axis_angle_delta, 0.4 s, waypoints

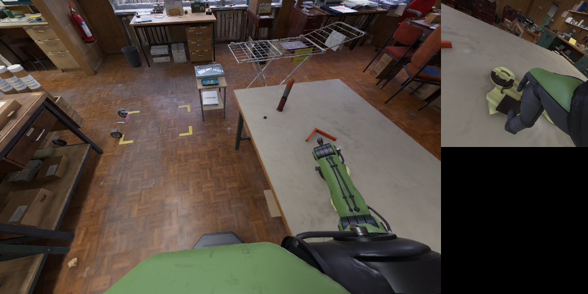R 410 -568 796, 12 -9 -99, -35 -93 5, 31, tips 16 15 107, 16 79 108, 6 43 74, -10 41 66. Base. Head -5 54. Camera 123 -7 1467, 59 -5 -81, -9 -100 0

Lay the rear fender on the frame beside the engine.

position: 0.0 0.0 1.6; rotation: -0.86 0.51 0.03 1.0; gripper: 3.1; thumb: -0.1 0.0 0.0; index: 0.0 0.0 0.0; middle: 0.0 0.0 0.0; ring: 0.0 0.1 -0.1
base: 0.0 0.0 -0.1
